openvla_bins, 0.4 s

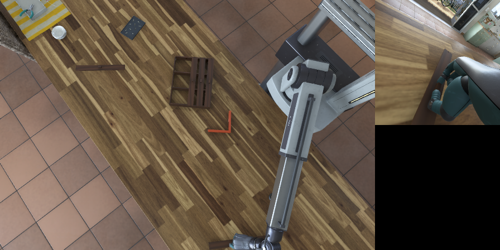R 266 614 1297, 1 21 98, -100 8 0, 0, tips 18 33 104, 19 62 105, 7 32 70, -8 29 64, -17 31 56. Base. Camera 1434, -2 -21 -98

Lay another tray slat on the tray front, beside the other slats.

109 66 131 128 131 138 0 128 128 128 128 128 128 128 128 128 128 128 128 128 128 128 128 128 128
